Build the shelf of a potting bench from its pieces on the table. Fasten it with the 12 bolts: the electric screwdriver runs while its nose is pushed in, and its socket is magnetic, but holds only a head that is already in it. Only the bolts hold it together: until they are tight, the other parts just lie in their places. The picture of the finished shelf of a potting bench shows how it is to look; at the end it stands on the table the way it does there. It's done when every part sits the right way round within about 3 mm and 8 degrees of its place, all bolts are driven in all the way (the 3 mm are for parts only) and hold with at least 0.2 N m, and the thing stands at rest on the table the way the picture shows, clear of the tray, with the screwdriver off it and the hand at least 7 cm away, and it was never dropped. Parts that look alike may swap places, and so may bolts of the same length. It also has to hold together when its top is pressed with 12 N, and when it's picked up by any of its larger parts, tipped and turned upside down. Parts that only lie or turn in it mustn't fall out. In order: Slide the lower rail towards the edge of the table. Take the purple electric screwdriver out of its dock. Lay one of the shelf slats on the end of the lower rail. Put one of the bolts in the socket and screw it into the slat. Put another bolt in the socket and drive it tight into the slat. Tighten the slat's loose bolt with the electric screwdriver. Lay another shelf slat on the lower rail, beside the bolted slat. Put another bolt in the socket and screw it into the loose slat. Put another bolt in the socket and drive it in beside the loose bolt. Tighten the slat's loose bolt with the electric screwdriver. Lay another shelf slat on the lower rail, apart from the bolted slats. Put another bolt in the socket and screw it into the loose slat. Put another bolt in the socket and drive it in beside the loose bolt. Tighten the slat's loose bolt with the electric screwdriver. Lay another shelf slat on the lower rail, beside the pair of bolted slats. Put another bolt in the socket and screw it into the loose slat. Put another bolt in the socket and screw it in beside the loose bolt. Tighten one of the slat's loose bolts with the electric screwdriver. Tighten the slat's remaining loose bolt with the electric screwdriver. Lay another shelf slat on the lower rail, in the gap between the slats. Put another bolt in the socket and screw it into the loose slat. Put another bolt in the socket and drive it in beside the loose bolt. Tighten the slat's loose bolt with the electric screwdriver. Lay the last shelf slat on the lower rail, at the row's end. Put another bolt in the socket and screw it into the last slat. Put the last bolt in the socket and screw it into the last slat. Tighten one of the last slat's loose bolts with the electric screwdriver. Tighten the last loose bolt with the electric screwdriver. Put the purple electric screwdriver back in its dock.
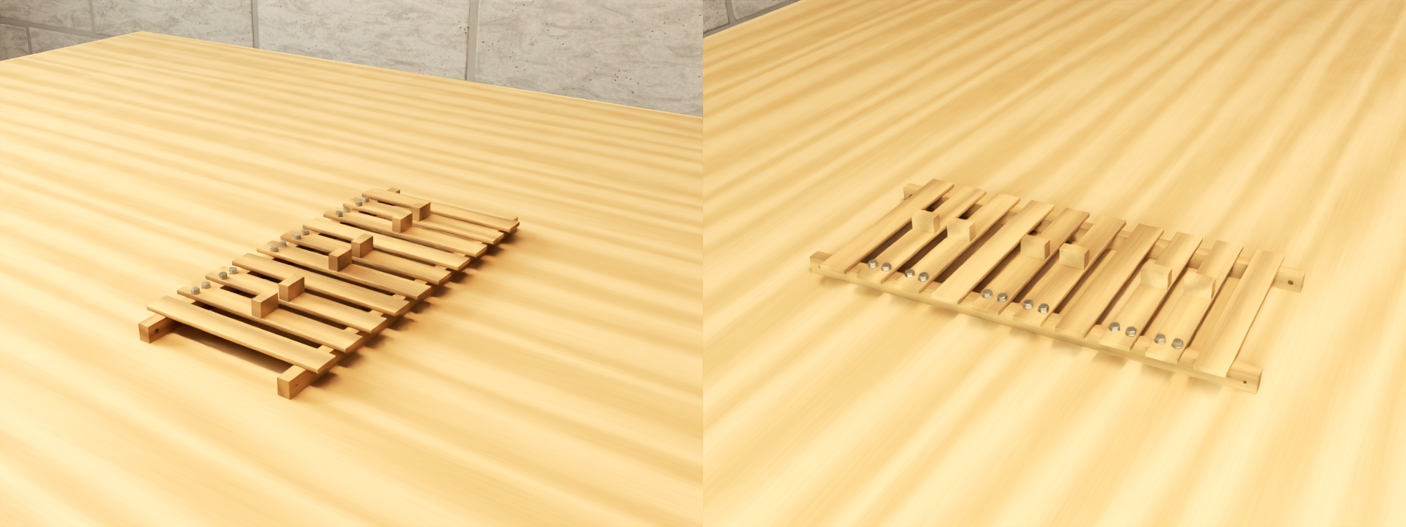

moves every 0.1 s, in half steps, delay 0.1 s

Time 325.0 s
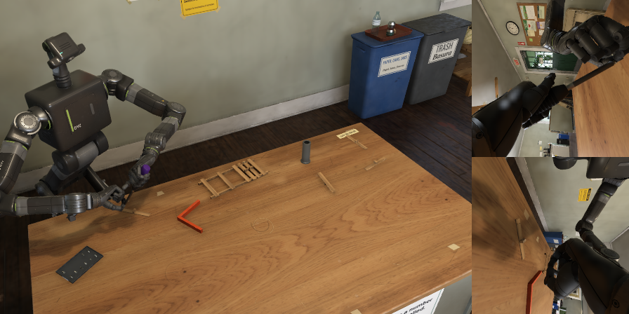C537 R376777554574566510494492599000t517540606i519552608m507545562r490543556l478542551e267743528 L400749542531556423573537557000t564403579i521466581m505472568r489473564l471455575e415741668

L503500505
L501498502
L500498500
hold
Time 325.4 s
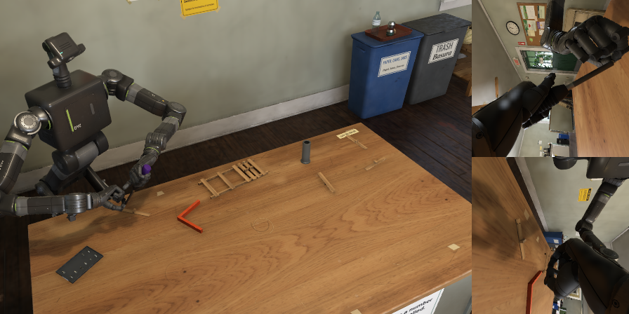C537 R376777554574566510494492599000t517540606i519552608m507545562r490543556l478542551e267743528 L401749542531556423573537557000t564403579i521466581m505472568r489473564l471455575e415741668

L499498503
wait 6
L497496506
L494494506
Ri504483483 L493494504e502496499
